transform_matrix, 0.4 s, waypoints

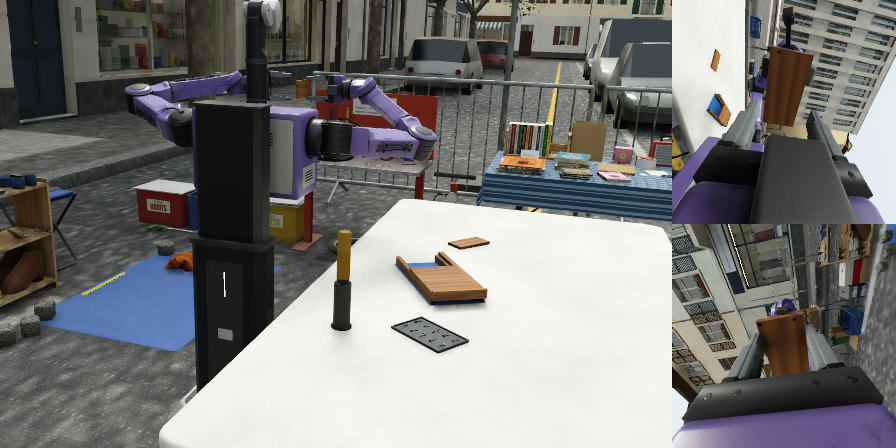R 484 -8 1214, 0 100 -1, 0 -1 -100, 58. L 439 57 1217, 0 -100 -1, 0 -1 100, 70. Base. Camera -1713 -798 1392, 92 28 -28, 30 -95 3
right matrix: 1.000 0.001 0.002 0.484 -0.002 -0.011 1.000 -0.008 0.001 -1.000 -0.011 1.214; gripper: 0.058
left matrix: 1.000 0.001 -0.004 0.439 -0.004 -0.010 -1.000 0.057 -0.001 1.000 -0.010 1.217; gripper: 0.070
base: 0.000 0.000 0.000

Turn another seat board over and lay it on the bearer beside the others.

right matrix: 1.000 0.001 -0.002 0.484 0.002 -0.009 1.000 -0.009 0.001 -1.000 -0.009 1.236; gripper: 0.048
left matrix: 1.000 0.006 -0.003 0.439 -0.003 -0.005 -1.000 0.058 -0.006 1.000 -0.005 1.239
